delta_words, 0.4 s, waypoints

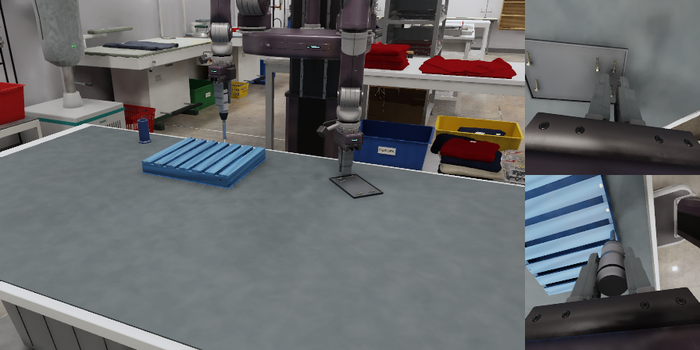R -135 342 1493, -1 100 1, 47 -1 88, 33. L 249 497 1252, 0 100 0, -25 0 97, 12. Base. Camera 532, 0 38 92, 100 0 0

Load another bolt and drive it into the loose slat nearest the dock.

R right 1 down 1 away 1 tipaway 0 close 33
